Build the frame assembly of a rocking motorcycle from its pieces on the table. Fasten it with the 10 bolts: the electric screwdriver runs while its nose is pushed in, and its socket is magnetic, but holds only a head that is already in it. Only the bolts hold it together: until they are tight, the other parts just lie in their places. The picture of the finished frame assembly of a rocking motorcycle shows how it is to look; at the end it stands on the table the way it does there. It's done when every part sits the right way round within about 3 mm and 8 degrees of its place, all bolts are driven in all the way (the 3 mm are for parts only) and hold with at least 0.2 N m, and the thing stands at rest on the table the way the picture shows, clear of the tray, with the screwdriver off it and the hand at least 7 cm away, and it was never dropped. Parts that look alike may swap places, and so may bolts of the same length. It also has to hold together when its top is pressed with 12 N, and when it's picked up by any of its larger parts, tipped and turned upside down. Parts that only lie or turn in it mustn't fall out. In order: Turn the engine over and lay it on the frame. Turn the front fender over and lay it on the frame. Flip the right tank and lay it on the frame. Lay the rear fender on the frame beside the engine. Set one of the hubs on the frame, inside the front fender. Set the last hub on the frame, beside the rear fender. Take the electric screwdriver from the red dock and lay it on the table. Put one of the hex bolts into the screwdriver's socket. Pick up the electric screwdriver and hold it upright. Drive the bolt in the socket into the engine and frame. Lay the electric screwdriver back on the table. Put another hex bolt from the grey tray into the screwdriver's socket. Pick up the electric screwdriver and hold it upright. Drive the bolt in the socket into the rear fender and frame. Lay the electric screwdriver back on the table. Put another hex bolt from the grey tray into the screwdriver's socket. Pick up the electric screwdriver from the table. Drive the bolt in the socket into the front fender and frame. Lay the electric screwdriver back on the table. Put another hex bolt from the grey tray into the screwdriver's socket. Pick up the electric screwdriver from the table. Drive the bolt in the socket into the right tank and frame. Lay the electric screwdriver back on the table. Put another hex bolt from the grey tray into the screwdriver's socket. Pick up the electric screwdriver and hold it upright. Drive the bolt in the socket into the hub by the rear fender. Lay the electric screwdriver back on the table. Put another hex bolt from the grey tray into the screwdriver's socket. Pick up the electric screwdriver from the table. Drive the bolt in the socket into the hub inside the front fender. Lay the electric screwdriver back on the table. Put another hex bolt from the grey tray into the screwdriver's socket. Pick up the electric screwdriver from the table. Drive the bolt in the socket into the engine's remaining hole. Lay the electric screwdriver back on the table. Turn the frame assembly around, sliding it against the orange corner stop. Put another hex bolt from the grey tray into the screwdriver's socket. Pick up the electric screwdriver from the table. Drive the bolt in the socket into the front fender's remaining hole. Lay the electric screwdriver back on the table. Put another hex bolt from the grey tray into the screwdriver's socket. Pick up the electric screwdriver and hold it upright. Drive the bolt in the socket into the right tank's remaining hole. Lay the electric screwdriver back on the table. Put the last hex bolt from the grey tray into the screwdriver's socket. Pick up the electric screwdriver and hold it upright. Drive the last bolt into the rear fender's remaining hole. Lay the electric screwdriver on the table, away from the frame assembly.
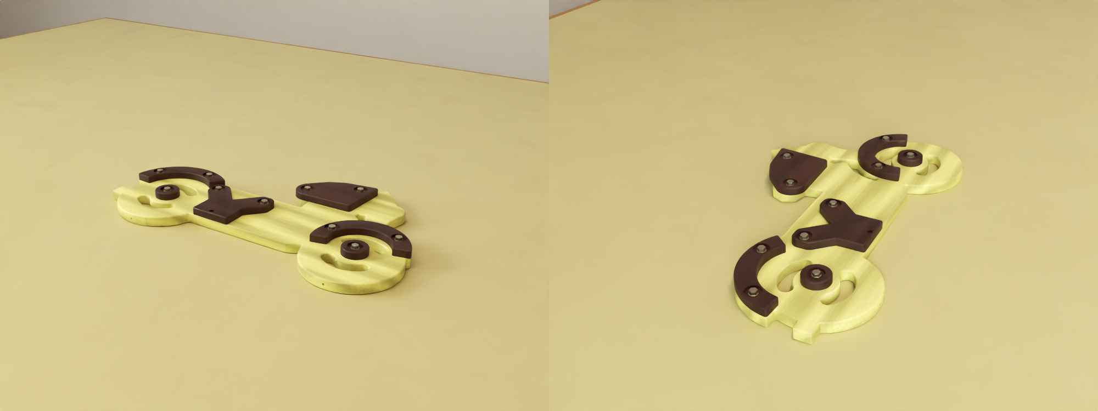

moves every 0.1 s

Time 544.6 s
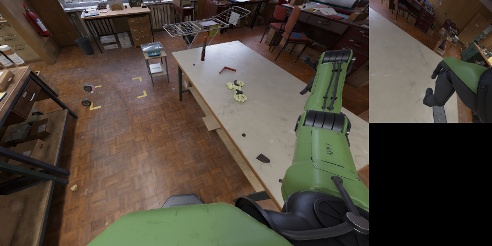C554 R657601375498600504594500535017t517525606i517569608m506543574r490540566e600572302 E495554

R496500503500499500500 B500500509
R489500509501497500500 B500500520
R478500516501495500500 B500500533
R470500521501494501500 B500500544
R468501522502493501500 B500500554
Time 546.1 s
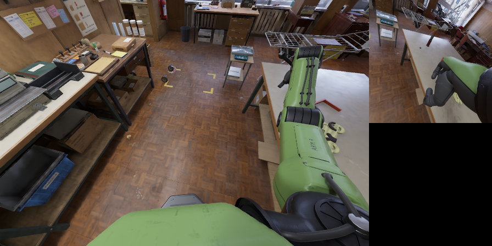C554 R636601390495600507587501550017t517525606i517569608m506543574r490540566e593574306 E495554

R517499488499504499500 B500500553
R521499486499505499500 B500500542
R526499483499506499500 B500500531
R529500480498506499500 B500500519
R531499478498506499500
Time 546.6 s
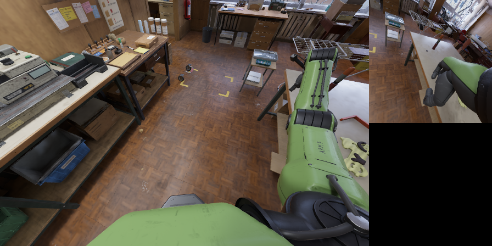C554 R648601382497600505591500541017t517525606i517569608m506543574r490540566e596573304 E495554

R530499478498507499500 B503500500
R525499480499506499500 B508500496
R517500487499504499500 B515500494
R511501493499502499500 B520500491
R508501495499502500500 B526500489
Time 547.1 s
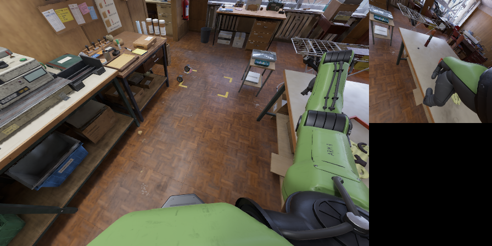C554 R659601374499600504594500534017t517525606i517569608m506543574r490540566e600571300 E495554

R507500494499502500500 B531500487
R506499494 B537499485
R505500496499501500500 B541499483
R505500496500501500500 B546499482
R503501498500501500500 B551499481
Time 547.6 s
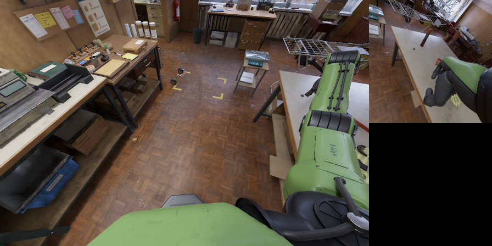C554 R662600371499600503595500532017t517525606i517569608m506543574r490540566e602570299 E495554

R503500497 B555499478
R504500497500501500500 B559499476
R505500497500501500500 B563499475
R505500496500501500500 B567498473
R504500497 B569498472
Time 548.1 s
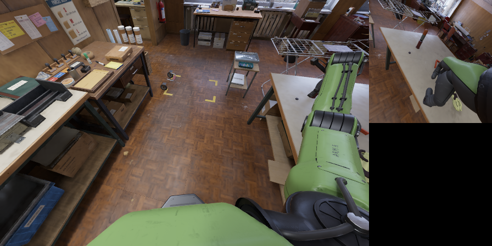C554 R664600370499600503595500530017t517525606i517569608m506543574r490540566e602570297 E495554

R503501497500501500500 B571498472
R501500499 B573498472
R501499498 B576498470
R501500499 B576498470
R501501499500500500500 B577498470
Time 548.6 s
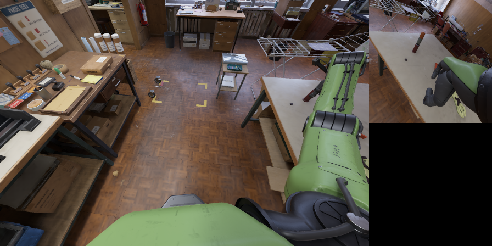C554 R665600369499600502596500529017t517525606i517569608m506543574r490540566e603570296 E495554

R502500498 B578498469
R501500499500500500500 B577498470
R501500499 B577498469
B575498470
R500500500 B574498470
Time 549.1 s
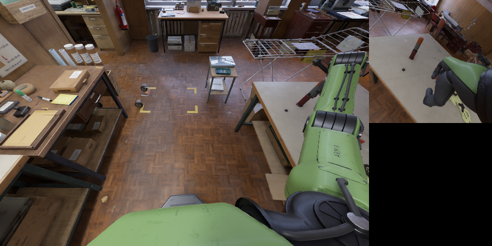C554 R666601368499600502596500529017t517525606i517569608m506543574r490540566e603569296 E495554

R499499500 B572498471
B571498472
R498500502 B567498474
R497500502500499500500 B565498475
R496500503 B560498476
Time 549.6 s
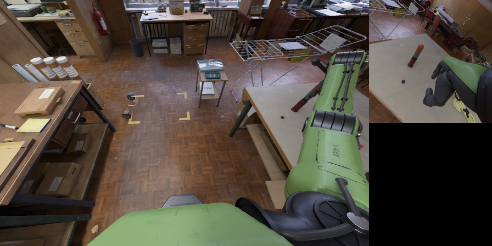C554 R665601369499600502596500530017t517525606i517569608m506543574r490540566e603570297 E495554

R496499502 B557498478
R496500502501499500500 B553499480
R496500503 B549499483
R495500504 B544499483
R496499502500499500500 B539499484
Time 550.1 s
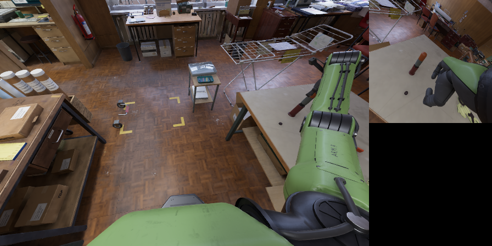C554 R662601371499600503595500531017t517525606i517569608m506543574r490540566e602570298 E495554

R497499502 B534499487
R495499503501499500500 B528499490
R494499504501499500500 B523499492
R493500505500498500500 B517499494
R494499504 B511499496
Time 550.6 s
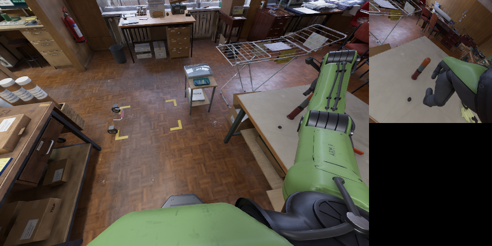C554 R660601373499600503594500533017t517525606i517569608m506543574r490540566e601571300 E495554

R494499503501499500500 B506500498
R495499502501499500500 B503500498
B506499496
R501500499500500500500 B511499493
R505500498 B518499492
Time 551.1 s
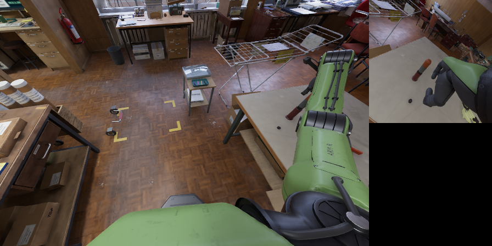C554 R659600374499600504594500534017t517525606i517569608m506543574r490540566e601571301 E495554

R504501499 B523499493
R502500499500501500500 B529499492
R500500499 B534499491
R502500498 B539499488
R504501498499501500500 B544499486
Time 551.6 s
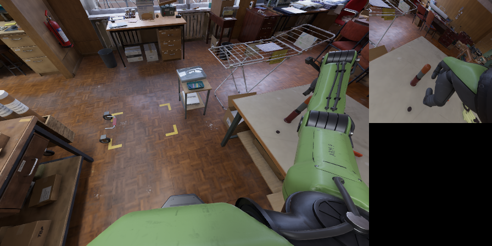C554 R660600373499600504594500533017t517525606i517569608m506543574r490540566e601571299 E495554

R505501497 B549499484
R504500497 B554499483
R504500497499501500500 B557499481
R504500496 B561499479
R504500496500502500500 B564499477
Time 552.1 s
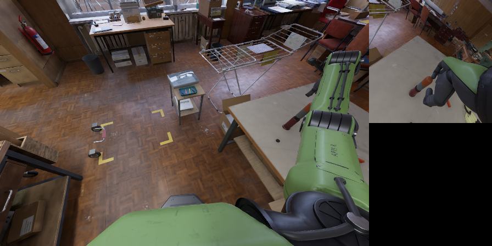C554 R662600371499600503595500531017t517525606i517569608m506543574r490540566e602570298 E495554

R505500496 B568499475
R504500497 B571499474
R504500497499501500500 B572499472
R503500497 B574499471
R504500496 B575498470
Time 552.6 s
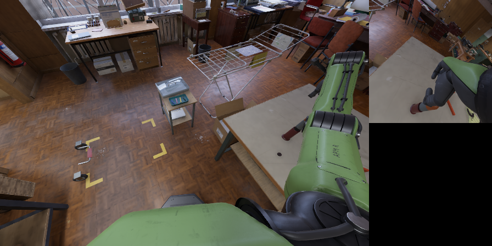C554 R665600369499600502596500529017t517525606i517569608m506543574r490540566e603570297 E495554

R503500497500501500500 B577498469
R503500498 B577498469
R501500500 B577498470
B577498469
B576498470
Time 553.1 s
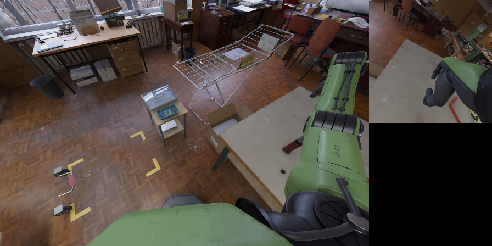C554 R665600368499600502596500529017t517525606i517569608m506543574r490540566e603569296 E495554

B574498470
B573498470
R499500500 B570498472
R498500501500499500500 B569498473
R497500503 B565498474
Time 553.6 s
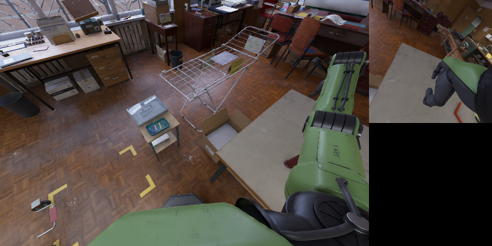C554 R665600369499600502596500529017t517525606i517569608m506543574r490540566e603570297 E495554

R497500503 B562499476
R496500502 B558499478
R496499502500499500500 B555499478
B551499478
R498500502 B546499482
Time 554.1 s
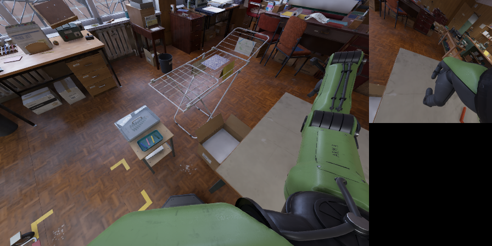C554 R663601370499600502595500530017t517525606i517569608m506543574r490540566e603570298 E495554

R496500503501499500500 B541499484
R494499504 B536499486
R494499504501499500500 B530499489
R494499503501499500500 B525500491
R494500504500498500500 B519500493
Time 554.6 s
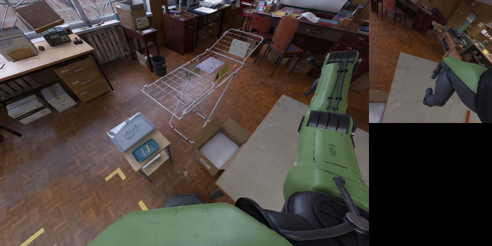C554 R660601372499600503595500532017t517525606i517569608m506543574r490540566e602571299 E495554

R494500504 B514500494
R495499503501499500500 B508500495
R496499502
R496499502500499500500
R496499501500499500500
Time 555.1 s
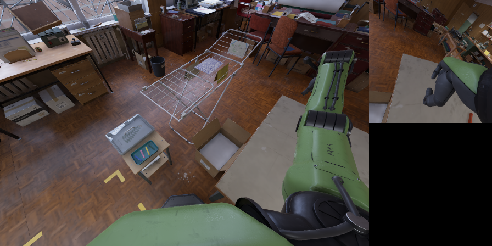C554 R658601374499600504594500534017t517525606i517569608m506543574r490540566e601571301 E495554

hold
R499500502
R499500502
hold
R498500501500500500500
hold
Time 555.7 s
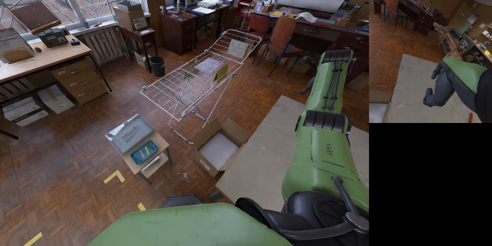C554 R657601375499600504594500534017t517525606i517569608m506543574r490540566e600572302 E495554

R499500500
R500500500
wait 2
R499501500
R499505500
R500511500e500511500
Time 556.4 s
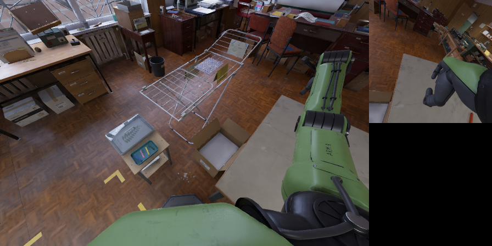C554 R657602375499600504594500534017t517525606i517569608m506543574r490540566e600572301 E495554

R500517500e500519500
R500522500e500525500
R500525500e500527500
R500530500e500531500
R500533500e500535501
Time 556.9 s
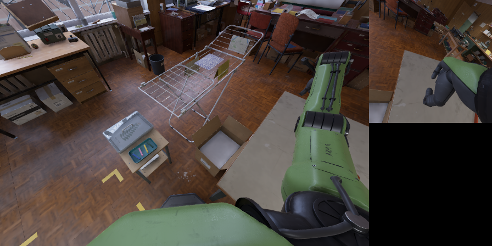C554 R657603375499600504594500534017t517525606i517569608m506543574r490540566e600572301 E495554

R500536500e500540501
R500537500e501543502
R500537500e501546502
R500535500e502548503
R500533500e502548504
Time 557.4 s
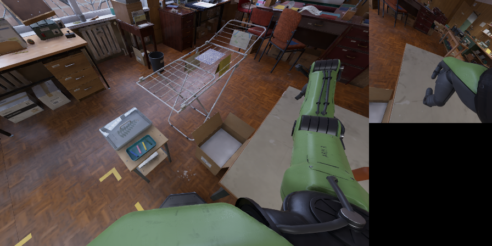C554 R657609375500600504594498534017t517525606i517569608m506543574r490540566e600576300 E495554

R500530501e502548505
R500526501e503546506
R501521500e503543506
R501516500e503538506
R501510500e503531506
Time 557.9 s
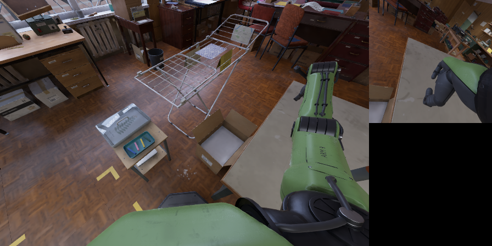C554 R657610375501600504594498534017t517525606i517569608m506543574r490540566e599576300 E495554

Re503523505
Re503516504
Re502510503
hold
hold
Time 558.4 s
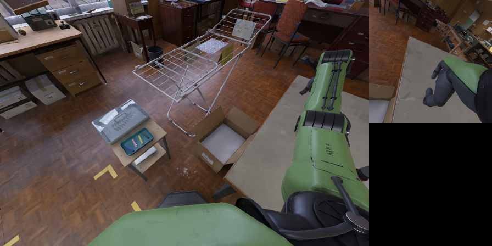C554 R657601375499600504594500535017t517525606i517569608m506543574r490540566e600572302 E495554

hold
hold
hold
hold
R499505501500499500500
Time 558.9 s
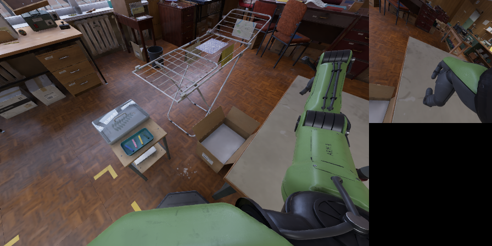C554 R657601375499600504594500535017t517525606i517569608m506543574r490540566e600572302 E495554

R497512503499498500500
R496517504499497500500
R497518503499497499500
R498513501499498499500
hold
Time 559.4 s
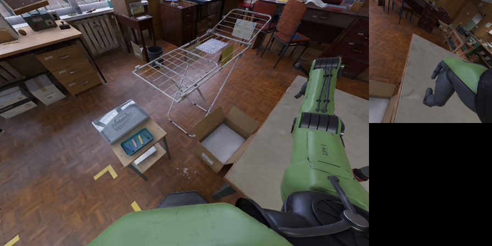C554 R656608376499600502592500538017t517525606i517569608m506543574r490540566e599574302 E495554

hold
R500500500
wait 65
R500498500
R500494500
R500487500e500488500
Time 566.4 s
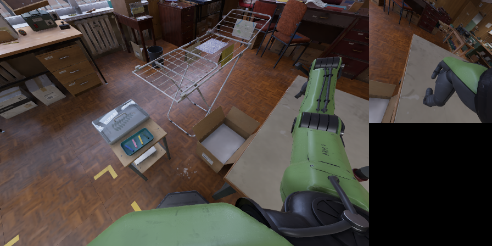C554 R656607376499600502592500538017t517525606i517569608m506543574r490540566e599574302 E495554

R499481500e500480500
R499476500e499474500
R499474500e499472500
R500470500e500467500
R500466500e500463500
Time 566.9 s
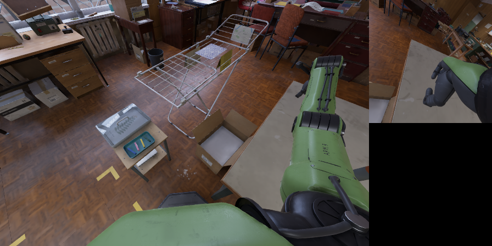C554 R656606376499600502592500539017t517525606i517569608m506543574r490540566e599574302 E495554

R500463500e499460499
R499462500e499457499
R499464500e498455498
R499465500e498453497
R499468500e498452496
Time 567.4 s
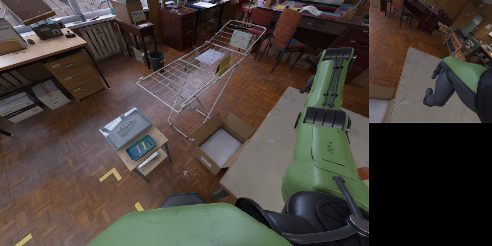C554 R656599376497600502592501539017t517525606i517569608m506543574r490540566e599571303 E495554

R499471500e497454496
R499475500e497456495
R499480500e497460495
R499486500e497466495
R499492500e497473495
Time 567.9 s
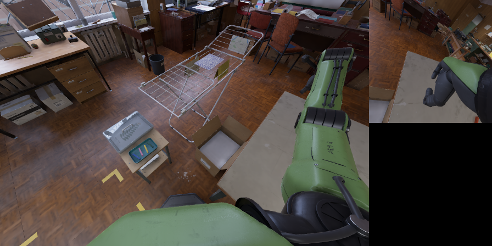C554 R656601376498600502592501539017t517525606i517569608m506543574r490540566e599571303 E495554

Re497481496
Re498487497
R499500500
hold
hold
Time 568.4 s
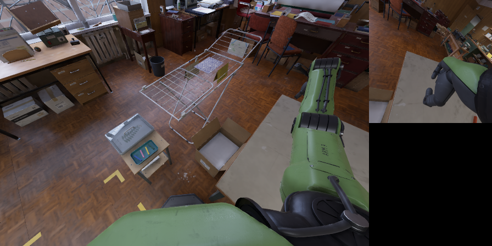C554 R656608376499600502592500538017t517525606i517569608m506543574r490540566e599574302 E495554

hold
hold
hold
hold
B497500501
R498500502 B493500504
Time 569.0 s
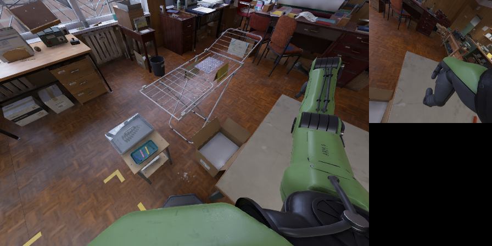C554 R656608376499600502592500538017t517525606i517569608m506543574r490540566e599574302 E495554

R495499503500499500500 B487500507
R492498504500498500500 B482500511
R491498505 B477500513
R491499505501499500500e496500502 B472500517
R491500505501499500500 B466499519
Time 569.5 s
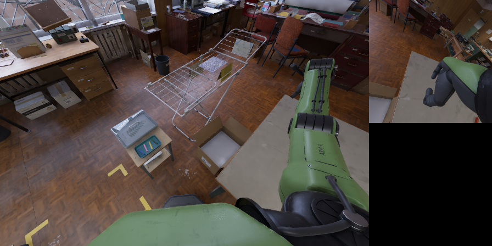C554 R652609379499600503591500541017t517525606i517569608m506543574r490540566e598575303 E495554

R491501505500498501500 B461499522
R492498505 B457499523
R494499503501499500500 B453499525
R494500504501498500500 B448499529
R493499504 B444498531
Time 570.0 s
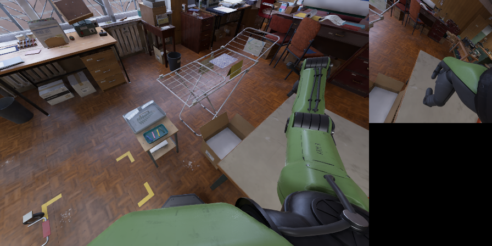C554 R648609382498600503590500543017t517525606i517569608m506543574r490540566e597576305 E495554

R493499504 B441498533
R493499504500499500500 B438498534
R496499503500499500500 B434498535
R496500503500499500500 B431498537
R495499502500499500500 B429497538
